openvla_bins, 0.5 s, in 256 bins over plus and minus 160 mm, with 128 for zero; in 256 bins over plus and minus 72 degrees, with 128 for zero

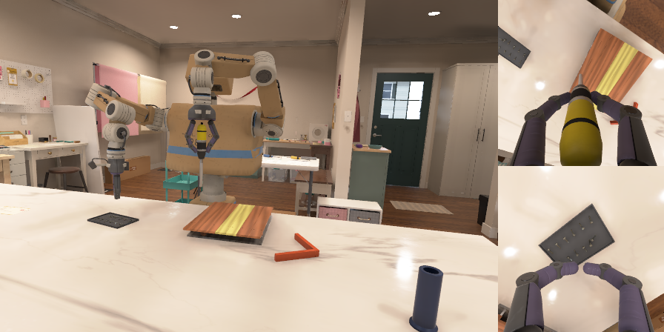R -473 117 1070, -6 99 15, -45 -16 88, 6, tips 0 -12 130, 0 11 131. L -162 -59 1024, -4 99 16, 96 -1 30, 25, tips 0 21 145, 0 -21 146. Base. Camera 378, 4 -99 -16

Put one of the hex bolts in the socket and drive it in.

119 139 133 124 220 145 12 128 128 128 128 128 128 128 128 128 128 128 128 20 128 128 128 128 128 128 128 128 128
